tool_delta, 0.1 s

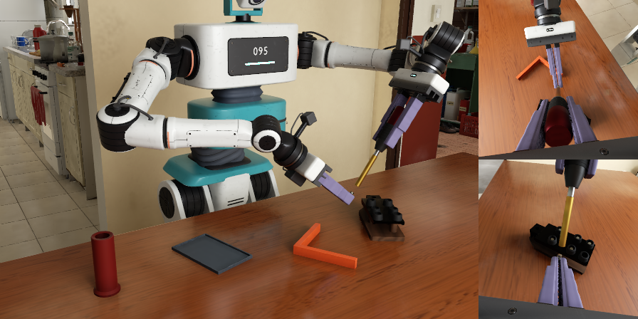R 242 397 1027, 73 64 26, 34 0 -94, 3. L 329 270 1056, -50 85 -18, -34 -1 94, 32. Base. Camera 480, 0 29 96, 100 0 0

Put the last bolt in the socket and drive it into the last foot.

R501500502500500500497 L501500499500500500490 B500500500
